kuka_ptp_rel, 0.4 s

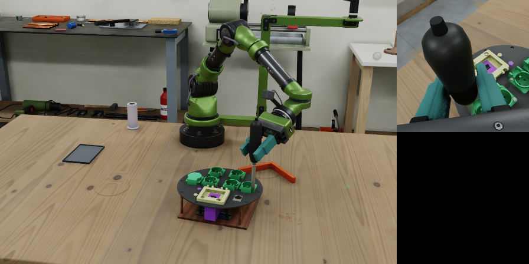R joints -33 40 13 84 -99 86 -88, 515 204 946, 66 -56 -50, -64 -77 0, 36. Camera 1726 242 1466, -92 -14 -36, -15 99 1

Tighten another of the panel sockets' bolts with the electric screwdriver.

PTP_REL {A1 0.06, A2 0.04, A3 -0.01, A4 0.05, A5 -0.02, A6 -0.11, A7 0.11}
GRIP(0.1)
